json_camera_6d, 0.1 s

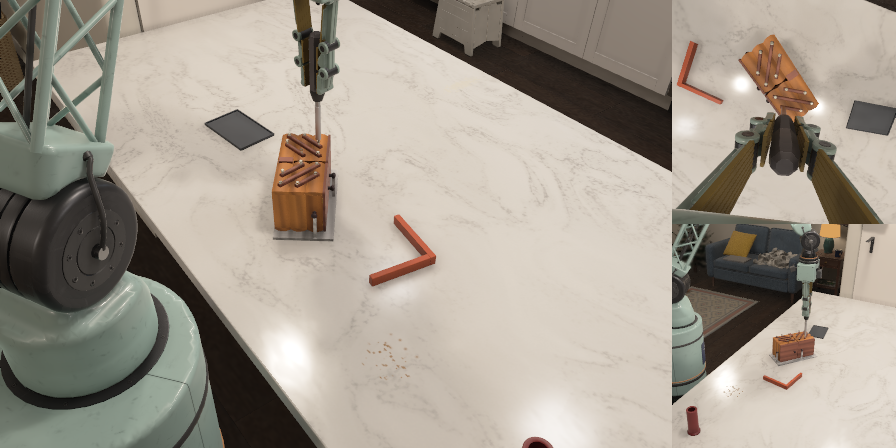R -35 -270 1178, 0 73 68, -70 -48 52, 29. Base. Camera 822, 0 -76 -65
{"arm": {"position": [-0.035, -0.270, 1.178], "rotation": [-0.712, 0.478, -0.515, -0.702, -0.482, 0.524], "gripper": 0.029}, "base": [0.000, 0.000, 0.000]}

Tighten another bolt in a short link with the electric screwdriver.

{"arm": {"position": [-0.035, -0.270, 1.178], "rotation": [-0.712, 0.477, -0.516, -0.703, -0.476, 0.529], "gripper": 0.000}, "base": [0.000, 0.000, 0.000]}
